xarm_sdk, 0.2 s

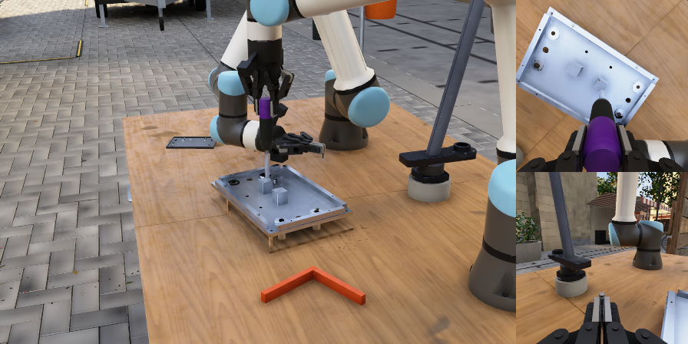R 255 -115 873, -71 71 -3, 71 71 0, 2. L 389 -57 1011, 1 0 -100, 71 -71 0, 31. Camera 708 1235 1393, -21 -90 -38, -97 24 -4
right.set_servo_cartesian([254.6, -115.5, 872.6, 171.8, -88.2, 143.4])
right.set_gripper_position(17)
left.set_servo_cartesian([388.8, -56.5, 1011.4, 179.8, -0.3, 44.9])
left.set_gripper_position(310)

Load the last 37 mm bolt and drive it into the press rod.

right.set_servo_cartesian([254.5, -115.5, 872.5, 172.3, -88.1, 142.9])
right.set_gripper_position(1)
left.set_servo_cartesian([388.4, -56.2, 1007.5, 179.8, 0.1, 44.8])
left.set_gripper_position(0)
